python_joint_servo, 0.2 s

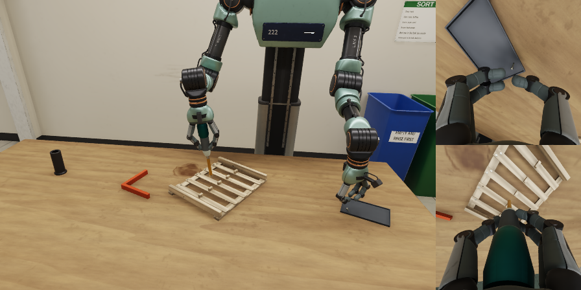R joints 4 18 104 28 -105 -91, 435 -292 184, 1 14 -99, -14 98 14, 21, tips 0 -20 145, 12 19 146, -12 18 146. L joints 21 -6 57 -11 -86 129, 494 210 45, -11 11 -99, 57 -81 -15, 9, tips 0 14 129, 12 -12 131, -12 -13 131. Torso joints 864. Base. Camera 1306 -138 605, -90 -11 -43, -13 99 1
right.servo_j([0.067, 0.322, 1.812, 0.488, -1.841, -1.586])
right.gripper.move(0.021)
right.move_thumb(0.000, -0.020, 0.145)
right.move_index(0.012, 0.019, 0.146)
right.move_middle(-0.012, 0.018, 0.146)
left.servo_j([0.373, -0.101, 1.003, -0.194, -1.500, 2.250])
left.gripper.move(0.009)
left.move_thumb(0.000, 0.014, 0.129)
left.move_index(0.012, -0.012, 0.131)
left.move_middle(-0.012, -0.013, 0.131)
torso.move(0.864)
base.move(0.000, 0.000, 0.000)

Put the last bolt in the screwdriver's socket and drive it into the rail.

right.servo_j([0.002, 0.403, 1.839, 0.459, -1.808, -1.525])
right.gripper.move(0.006)
right.move_thumb(0.000, 0.002, 0.136)
right.move_index(0.012, 0.003, 0.140)
right.move_middle(-0.012, 0.002, 0.140)
left.servo_j([0.376, -0.108, 0.983, -0.241, -1.489, 2.312])
left.move_thumb(0.000, 0.014, 0.130)
left.move_index(0.012, -0.013, 0.130)
left.move_middle(-0.012, -0.012, 0.131)
